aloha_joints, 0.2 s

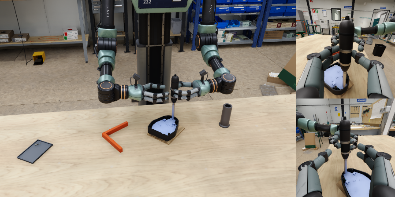R joints 4 6 76 93 -89 -11, 435 -49 180, 3 100 -5, 100 -3 2, 64, tips 0 -44 146, 12 37 147, -12 36 147. L joints 2 0 78 89 -85 -10, 435 1 180, 9 -100 -3, -100 -9 1, 24, tips 0 21 145, 12 -21 145, -12 -20 146. Torso joints 802. Base. Camera 1352 -246 720, -84 12 -52, 14 99 0
[0.027, -0.006, 1.367, 1.556, -1.483, -0.169, 0.19, 0.000, 0.021, 0.145, 0.012, -0.021, 0.145, -0.012, -0.020, 0.146, 0.067, 0.106, 1.335, 1.625, -1.560, -0.191, 0.51, 0.000, -0.044, 0.146, 0.012, 0.037, 0.147, -0.012, 0.036, 0.147, 0.802, 0.000, 0.000, 0.000]

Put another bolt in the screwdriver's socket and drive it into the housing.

[0.026, -0.003, 1.361, 1.556, -1.483, -0.172, 0.08, 0.000, -0.007, 0.133, 0.012, 0.001, 0.137, -0.012, 0.003, 0.136, 0.045, 0.089, 1.420, 1.660, -1.545, -0.097, 0.44, 0.000, -0.040, 0.145, 0.012, 0.035, 0.147, -0.012, 0.035, 0.147, 0.802, 0.000, 0.000, 0.000]
